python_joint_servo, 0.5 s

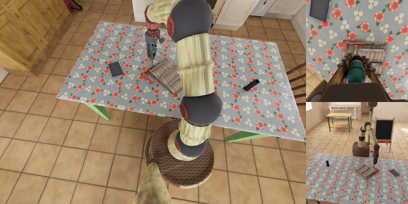R joints 3 21 23 77 1 59 -32, 674 -37 963, 0 0 -100, 47 -88 -1, 34. Torso joints 155. Base. Camera 36 172 1622, 38 -13 -92, -31 -95 0
arm.servo_j([0.061, 0.374, 0.399, 1.347, 0.009, 1.029, -0.554])
arm.gripper.move(0.034)
torso.move(0.155)
base.move(0.000, 0.000, 0.000)

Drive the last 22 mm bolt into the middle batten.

arm.servo_j([0.116, 0.219, 0.464, 1.525, 0.009, 0.938, -0.562])
arm.gripper.move(0.000)
